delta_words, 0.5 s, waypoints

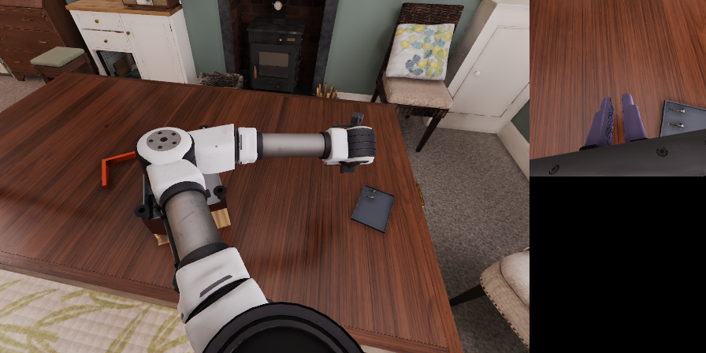R 224 501 514, 16 78 61, 99 -13 -9, 13. Base. Head 11 48. Camera 619, 0 74 67, 100 0 0

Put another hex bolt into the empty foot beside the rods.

R right 88 down 45 near 26 tipaway 9 ccw 38 tipleft 2 B500500500
